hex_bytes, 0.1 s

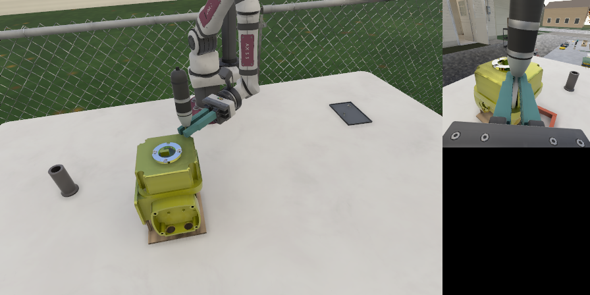R -99 355 475, -67 8 -73, -73 6 68, 10. Camera 561, -2 65 76, 100 4 0

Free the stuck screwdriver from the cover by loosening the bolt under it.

800800800800800800FFF
